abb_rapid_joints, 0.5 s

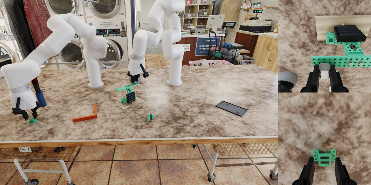R joints 21 44 -53 106 44 52 113, 560 -563 48, 0 0 -100, 24 -97 0, 36. L joints -39 -12 79 132 32 59 60, 332 11 156, -21 -17 -96, 63 -77 0, 19. Camera 1271 55 525, -89 -2 -45, 0 100 -3
T_ROB_R: MoveAbsJ [20.6,43.7,-52.6,106.3,43.8,52.5,113.0], vmax, fine, tool0;
T_ROB_R: g_MoveTo 36.5;
T_ROB_L: MoveAbsJ [-38.7,-11.8,78.9,131.6,32.2,58.6,59.8], vmax, fine, tool0;
T_ROB_L: g_MoveTo 18.9;

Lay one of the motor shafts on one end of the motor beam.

T_ROB_L: MoveAbsJ [-40.3,-10.5,80.9,131.9,31.2,57.4,60.5], vmax, fine, tool0;
T_ROB_L: g_MoveTo 0.0;
